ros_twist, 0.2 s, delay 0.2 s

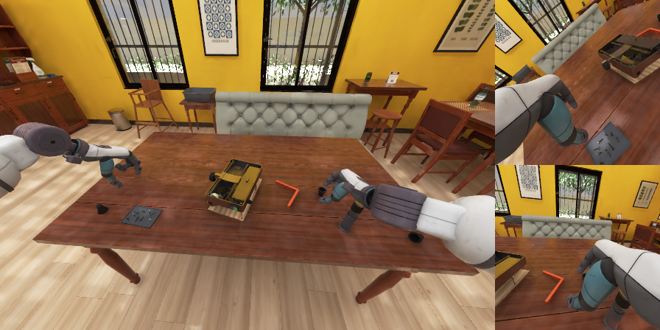R 643 -293 202, 37 35 -86, 87 -44 20, 37, tips 21 19 153, 21 97 155, 8 54 93. L 699 468 225, 0 0 -100, -91 42 -1, 36, tips 21 -19 153, 21 -97 155, 9 -55 92. Base. Head 0 38. Camera 217 -1 661, 79 0 -62, 0 -100 0

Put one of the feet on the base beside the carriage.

right_twist: {linear: {x: 0.000, y: 0.000, z: 0.000}, angular: {x: 0.00, y: 0.00, z: 0.00}}
right_gripper: {position: 0.037}
right_thumb: {thumb_x: 0.000, thumb_y: 0.000, thumb_z: 0.000}
right_index: {index_x: 0.000, index_y: 0.000, index_z: 0.000}
right_middle: {middle_x: 0.000, middle_y: 0.000, middle_z: 0.000}
left_twist: {linear: {x: 0.000, y: 0.000, z: 0.000}, angular: {x: 0.00, y: 0.00, z: 0.00}}
left_gripper: {position: 0.036}
left_thumb: {thumb_x: 0.000, thumb_y: 0.000, thumb_z: 0.000}
left_index: {index_x: 0.000, index_y: 0.000, index_z: 0.000}
left_middle: {middle_x: 0.000, middle_y: 0.000, middle_z: 0.000}
cmd_vel: {linear: {x: -0.001, y: -0.002}, angular: {z: 0.00}}
head: {pan: 0.00, tilt: 0.00}
